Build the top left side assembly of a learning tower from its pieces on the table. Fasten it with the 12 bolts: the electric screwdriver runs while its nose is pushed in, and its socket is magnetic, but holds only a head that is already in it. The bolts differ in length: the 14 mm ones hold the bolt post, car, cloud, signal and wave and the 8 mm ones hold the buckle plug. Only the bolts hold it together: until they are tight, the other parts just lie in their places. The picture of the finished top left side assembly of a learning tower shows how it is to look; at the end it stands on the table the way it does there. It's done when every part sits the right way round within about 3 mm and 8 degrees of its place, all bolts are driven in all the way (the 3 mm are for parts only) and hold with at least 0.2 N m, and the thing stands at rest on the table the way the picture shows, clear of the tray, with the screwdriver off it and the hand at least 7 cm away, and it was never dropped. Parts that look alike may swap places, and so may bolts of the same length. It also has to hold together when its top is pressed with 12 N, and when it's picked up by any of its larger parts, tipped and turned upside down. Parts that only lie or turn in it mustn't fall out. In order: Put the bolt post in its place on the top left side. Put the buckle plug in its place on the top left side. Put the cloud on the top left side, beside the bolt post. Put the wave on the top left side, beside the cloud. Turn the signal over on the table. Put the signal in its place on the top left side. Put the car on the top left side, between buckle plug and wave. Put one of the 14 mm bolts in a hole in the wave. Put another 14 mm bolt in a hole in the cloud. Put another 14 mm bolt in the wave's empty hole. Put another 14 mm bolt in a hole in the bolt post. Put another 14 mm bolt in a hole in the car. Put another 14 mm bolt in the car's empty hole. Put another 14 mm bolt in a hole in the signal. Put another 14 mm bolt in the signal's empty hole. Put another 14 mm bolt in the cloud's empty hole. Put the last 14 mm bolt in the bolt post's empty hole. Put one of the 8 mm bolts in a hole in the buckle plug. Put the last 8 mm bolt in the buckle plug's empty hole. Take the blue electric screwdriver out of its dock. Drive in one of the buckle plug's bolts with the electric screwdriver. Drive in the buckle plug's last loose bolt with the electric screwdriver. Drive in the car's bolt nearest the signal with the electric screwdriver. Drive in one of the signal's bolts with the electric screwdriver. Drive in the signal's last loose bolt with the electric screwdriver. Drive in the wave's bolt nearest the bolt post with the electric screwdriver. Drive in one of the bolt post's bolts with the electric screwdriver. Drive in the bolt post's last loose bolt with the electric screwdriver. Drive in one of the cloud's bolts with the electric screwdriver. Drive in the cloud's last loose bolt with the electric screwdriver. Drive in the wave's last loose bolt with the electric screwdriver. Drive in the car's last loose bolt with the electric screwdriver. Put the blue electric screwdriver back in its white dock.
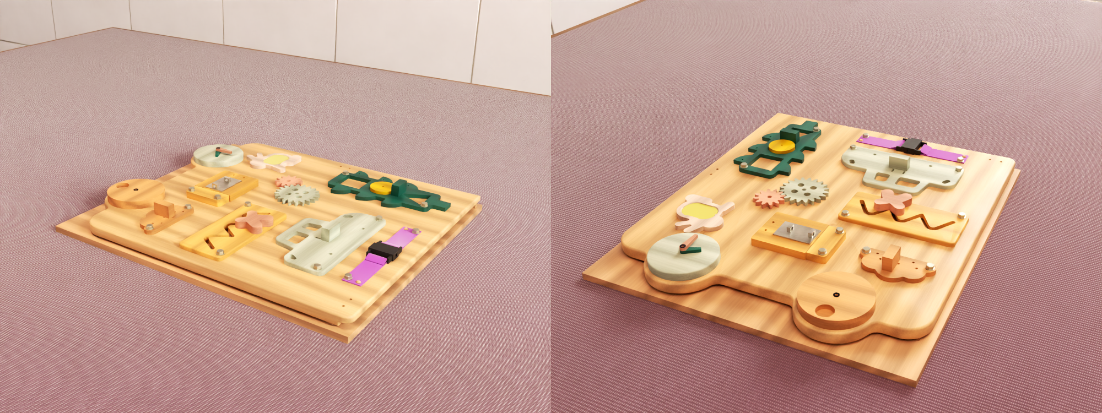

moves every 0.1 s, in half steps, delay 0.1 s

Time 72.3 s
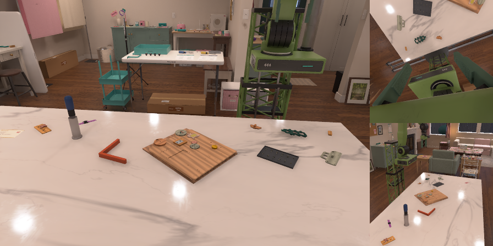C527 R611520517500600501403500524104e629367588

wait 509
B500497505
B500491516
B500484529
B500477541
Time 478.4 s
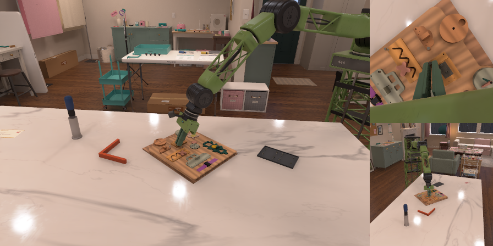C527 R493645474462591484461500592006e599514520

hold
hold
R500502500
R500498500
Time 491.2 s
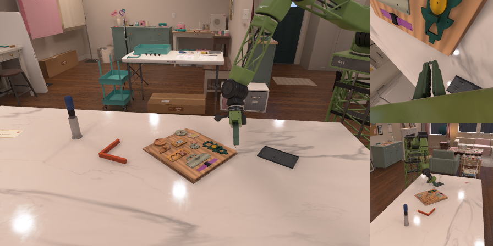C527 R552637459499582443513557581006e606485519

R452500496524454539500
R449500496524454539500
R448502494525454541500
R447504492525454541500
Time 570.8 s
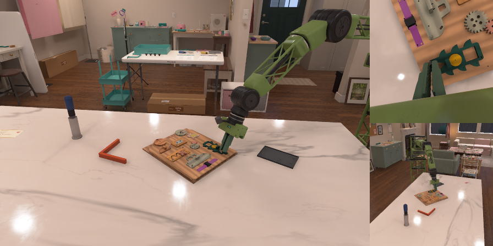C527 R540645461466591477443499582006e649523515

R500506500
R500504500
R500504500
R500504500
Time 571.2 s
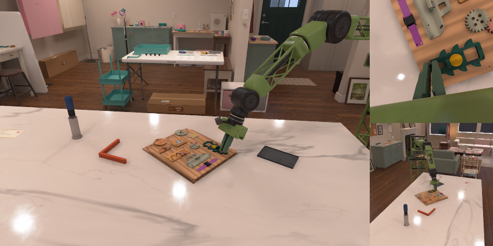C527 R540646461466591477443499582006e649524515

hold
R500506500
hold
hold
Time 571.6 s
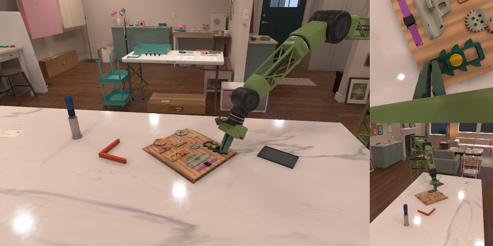C527 R540646461466591477443499582006e649524515

hold
hold
hold
hold
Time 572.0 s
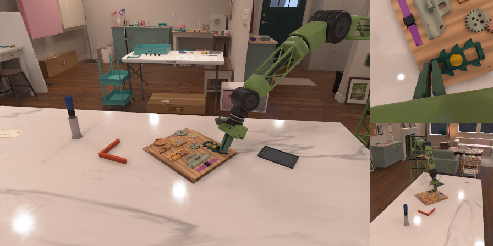C527 R540646461466591477443499582006e649524515

hold
hold
hold
hold
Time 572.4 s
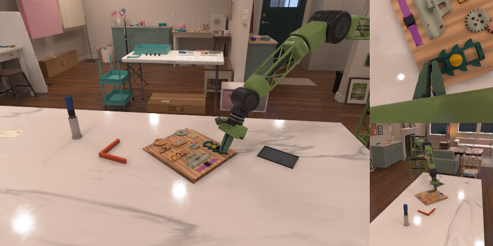C527 R540646461466591477443499582006e649524515

hold
hold
hold
hold
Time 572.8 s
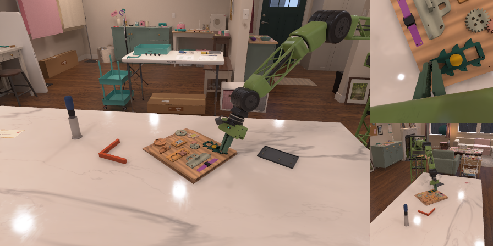C527 R540646461466591477443499582006e649524515

hold
hold
hold
hold
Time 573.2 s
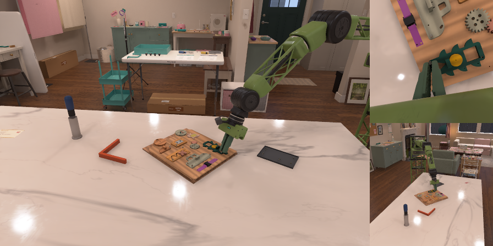C527 R540646461466591477443499582006e649524515

hold
hold
hold
hold
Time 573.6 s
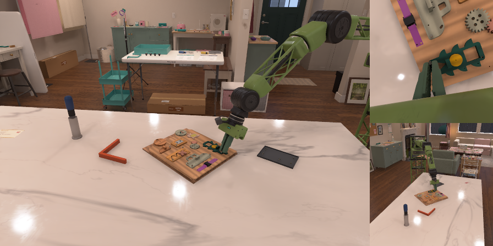C527 R540646461466591477443499582006e649524515

hold
hold
hold
hold
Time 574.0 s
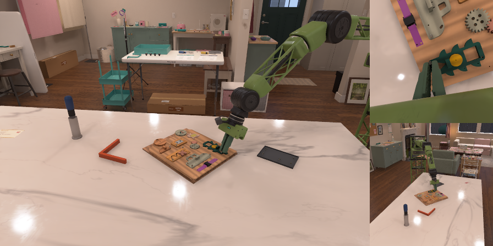C527 R540646461466591477443499582006e649524515

hold
hold
hold
hold
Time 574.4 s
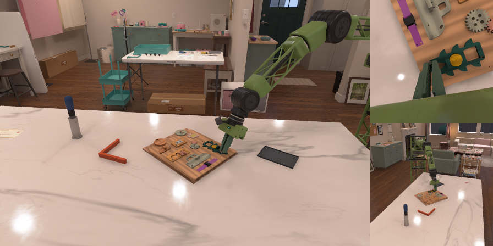C527 R540646461466591477443499582006e649524515

hold
hold
hold
hold
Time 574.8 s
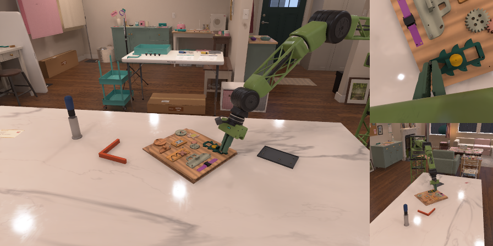C527 R540646461466591477443499582006e649524515

hold
hold
hold
hold
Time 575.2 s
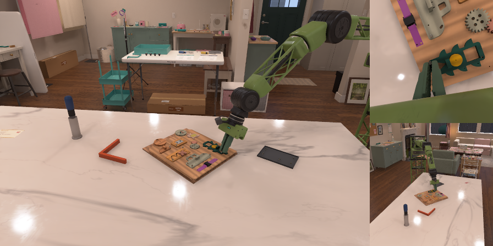C527 R540646461466591477443499582006e649524515

hold
hold
hold
hold
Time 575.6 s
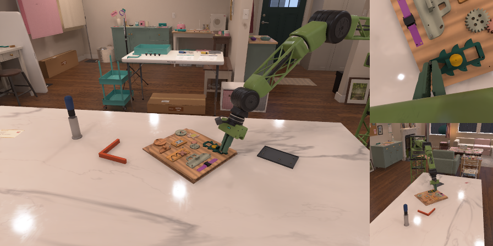C527 R540646461466591477443499582006e649524515

hold
hold
hold
hold
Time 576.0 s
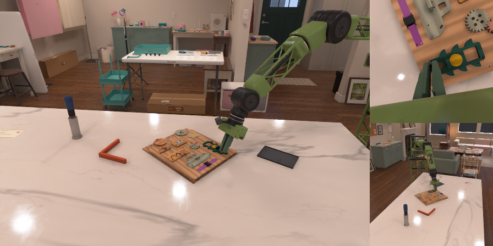C527 R540646461466591477443499582006e649524515

hold
hold
hold
hold
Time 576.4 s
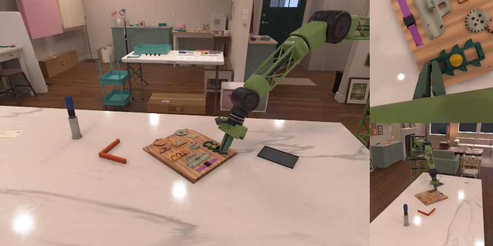C527 R540646461466591477443499582006e649524515

hold
hold
hold
hold
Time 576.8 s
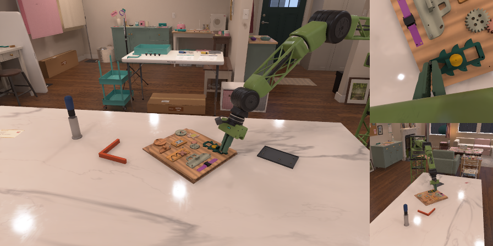C527 R540646461466591477443499582006e649524515

hold
hold
hold
hold
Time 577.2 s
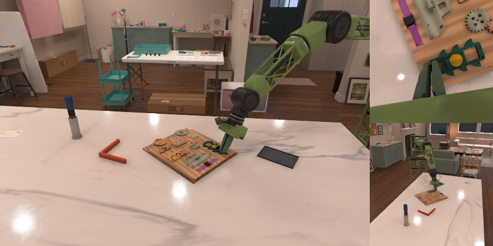C527 R540646461466591477443499582006e649524515

hold
hold
hold
hold
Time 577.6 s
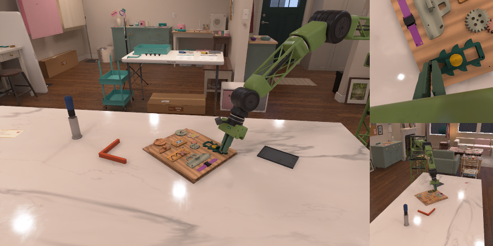C527 R540646461466591477443499582006e649524515

hold
hold
hold
hold
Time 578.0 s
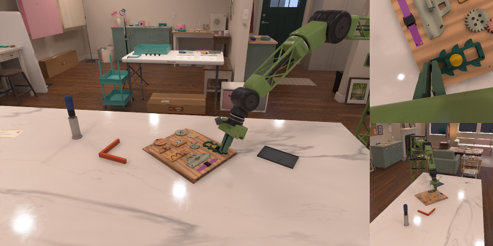C527 R540646461466591477443499582006e649524515

hold
hold
hold
hold
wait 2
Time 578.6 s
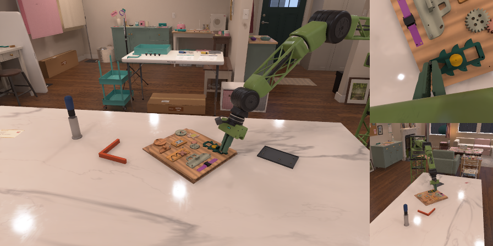C527 R540646461466591477443499582006e649524515

hold
hold
R500504500
R501502502
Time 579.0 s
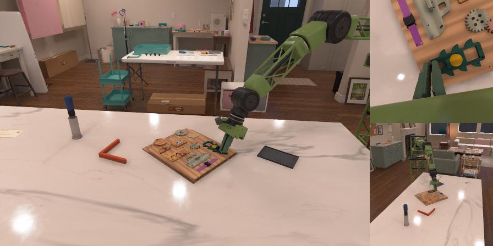C527 R540646461466591477443499582006e649524515

R501498502
hold
R500498500500500500515
R500500500500500500504
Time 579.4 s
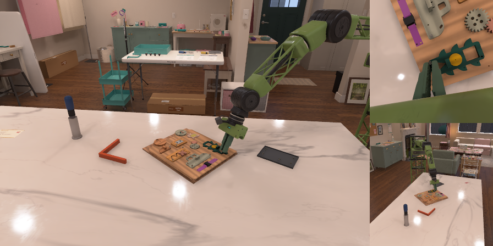C527 R540646461466591477443499582006e649523515

R500498500
R500492500
R502484499
R504470499498502497500
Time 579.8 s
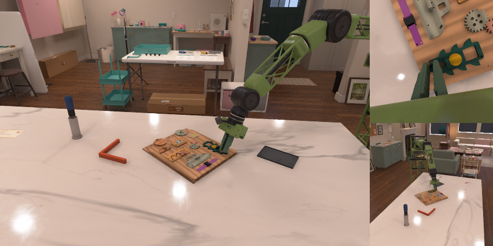C527 R540645461466591477443499582010e649521515

R508460502494506494500
R518462502487514487500
R531474499482524481500
R541490497475532473500
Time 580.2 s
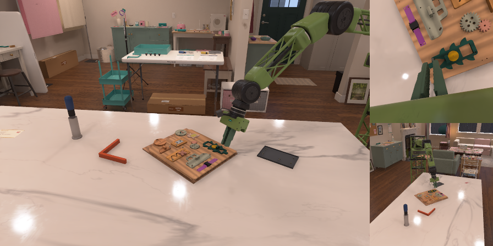C527 R544637461470592473450509586010e650513517

R547496495469538468500
R550502495467542462500
R550504493466542460500
R549502491467542462500
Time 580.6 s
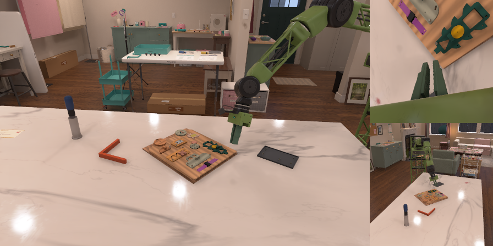C527 R554637460483590459482538591010e649508521

R550500493467544462500
R549500494467544462500
R549498498467544462500
R548496499469544461500
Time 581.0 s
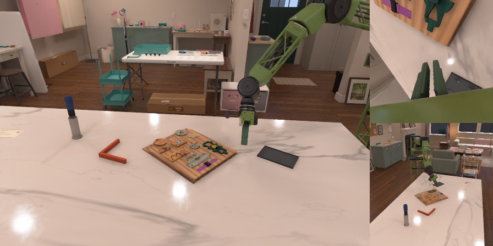C527 R565637458490581443525558578010e648504525

R547496498469544461500
R544498497472544461500
R543498500472546461500
R543498500473548463500
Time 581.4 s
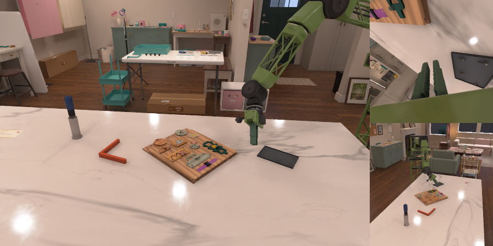C527 R575636458490570429564559549010e648500527

R543500500473548463500
R542500498475548463500
R542500501477548465500
R543500503478548467500
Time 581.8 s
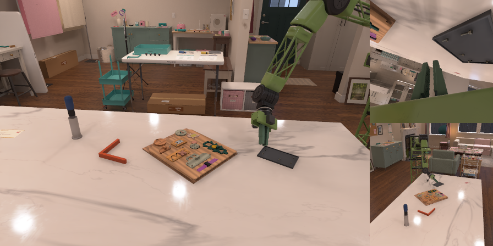C527 R584636458479559422590543509010e650496526

R543502503480548470500
R544504501483548471500
R545504503484548472500
R542508505486548476500
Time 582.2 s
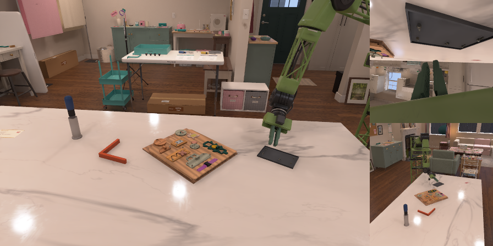C527 R594636458463554424593520469010e653492520

R541512504488546479500
R536518503492540484500
R528520503493534490500
R519520504496524493500
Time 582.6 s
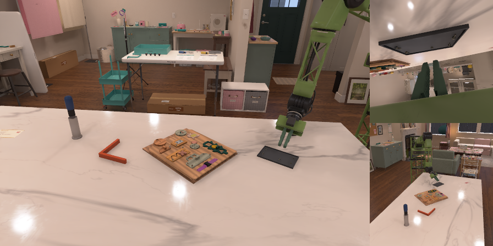C527 R602639459448554434580503440010e658492511

R511514502498514497500
R504508502
hold
hold
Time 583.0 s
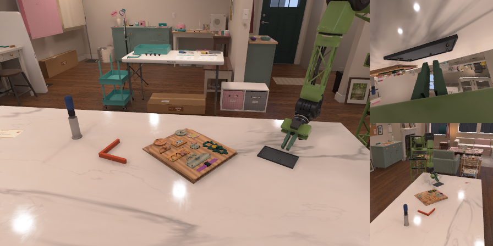C527 R605641460443554438574501433010e658493508

hold
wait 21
R499500498499500498500
R495502496
R492506491
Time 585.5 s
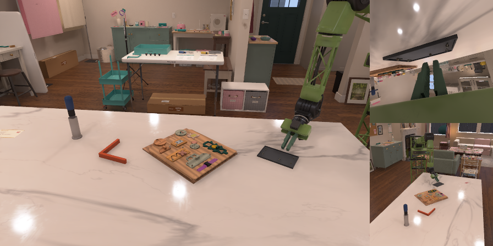C527 R604641459444554438574500433010e658493508

R483512482
R476514475
R475516473
R479516476
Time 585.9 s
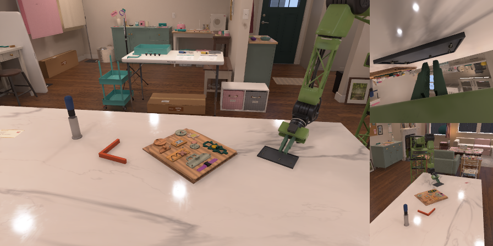C527 R599644455444554438574500433010e658497506

R483514482
R489512488500502500500
R495512496
R499508498
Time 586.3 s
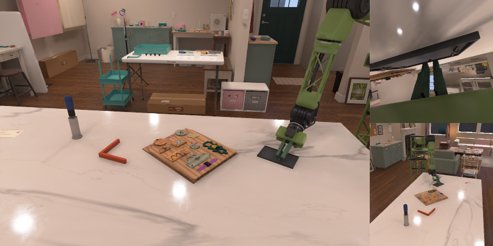C527 R597647452443554438574500432010e658501504

R498504501
R499502498
hold
R500502500500500500490
hold
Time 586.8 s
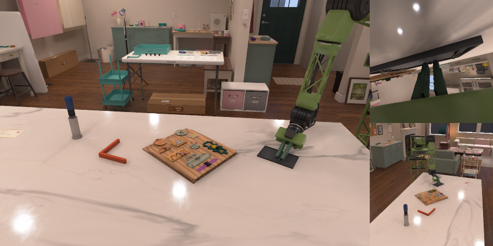C527 R597648452443554438573500432010e658502504

hold
hold
hold
hold
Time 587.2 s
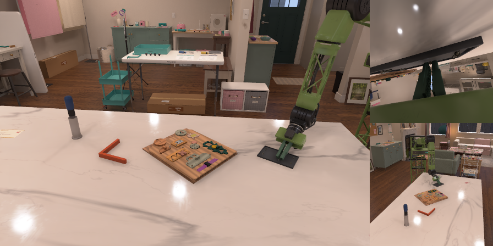C527 R597648452443554438573500432006e658502504

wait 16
R500496500
R502488499
R499472498500498500500
R496458501
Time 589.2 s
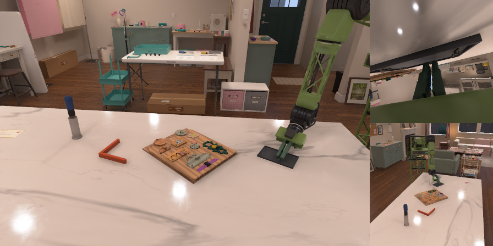C527 R597646452443554438574500432006e659499505

R489456505504492502500
R481464508506482506500
R470480513508472512500
R458490516512462518500
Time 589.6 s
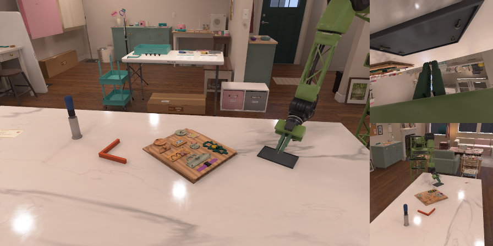C527 R594638453448555435580504440006e657493511

R451498521516456523500
R446502524518452527500
R446502524519450528500
R446498524520452530500
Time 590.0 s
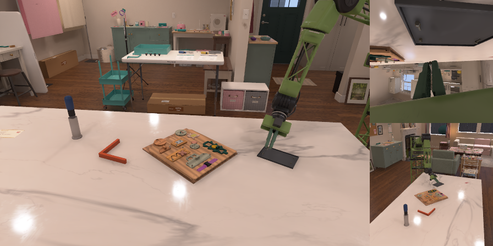C527 R583638458461555426592526471006e650498523

R448494523522452533500
R447496526523450535500
R447502529525450537500
R448504530527452537500
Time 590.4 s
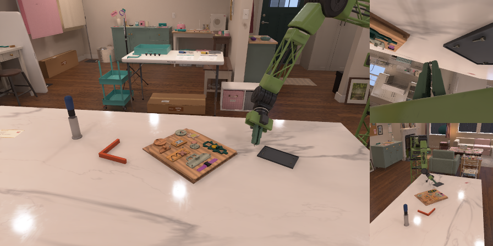C527 R571637463475560424585551512006e646502532

R449502525528452539500
R448500523530452540500
R450500522531454539500
R451498521533454538500
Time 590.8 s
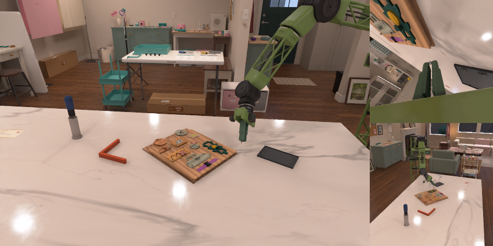C527 R560638469483570431556565552006e644507535

R451498524533454538500
R449502525533454538500
R449502525535456537500
R449502525537456538500
